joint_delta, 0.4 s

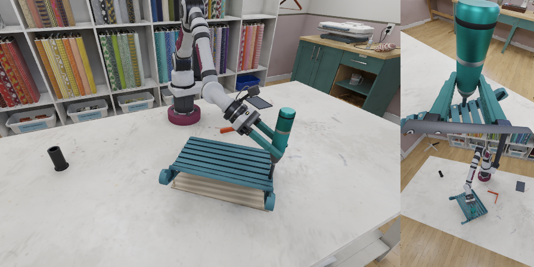R joints 9 39 98 96 43 36, 605 47 209, 76 47 -46, 52 -85 -1, 38. Camera 926 -336 564, -75 35 -56, 42 91 0

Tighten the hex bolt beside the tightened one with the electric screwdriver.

R500502500501499499462
